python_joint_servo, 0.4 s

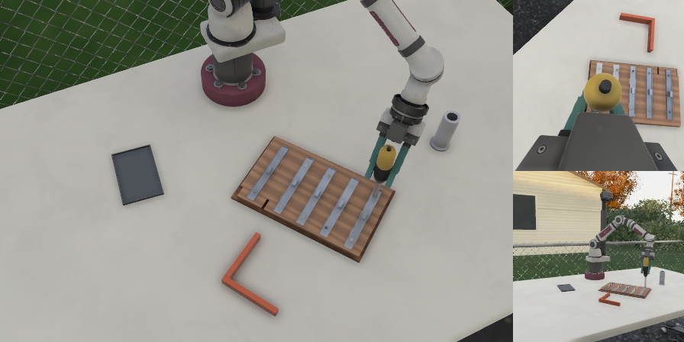R joints -27 43 82 -53 66 84, 490 120 142, 28 -40 -87, -81 -58 0, 33. Camera 942 -368 1071, -51 23 -83, 42 91 0
arm.servo_j([-0.474, 0.750, 1.427, -0.933, 1.152, 1.468])
arm.gripper.move(0.033)

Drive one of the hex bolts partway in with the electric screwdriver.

arm.servo_j([-0.567, 0.770, 1.455, -1.101, 1.223, 1.630])
arm.gripper.move(0.000)
